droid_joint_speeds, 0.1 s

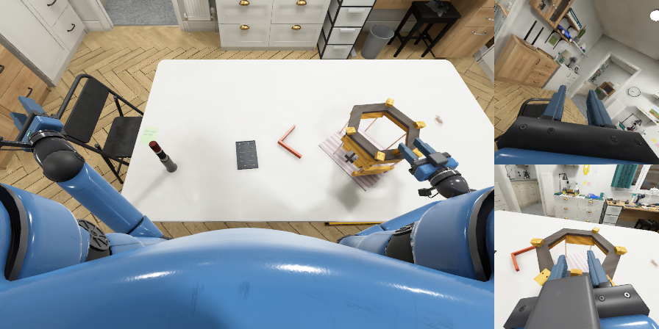R joints 68 7 106 70 -85 -79, 438 -540 259, 95 16 -27, 23 -94 24, 40. L joints 45 0 130 1 -35 -151, 451 588 418, 70 71 8, 58 -64 50, 40. Torso joints 681. Base. Head 0 64. Camera 92 0 826, 44 0 -90, 0 -100 0

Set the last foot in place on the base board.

[0.02, -0.15, -0.35, 0.72, 0.45, -0.01, 0.57, 0.00, 0.00, 0.00, 0.00, 0.00, 0.00, 0.57, 0.000, 0.000, 0.000, 0.00, 0.00, 0.00]
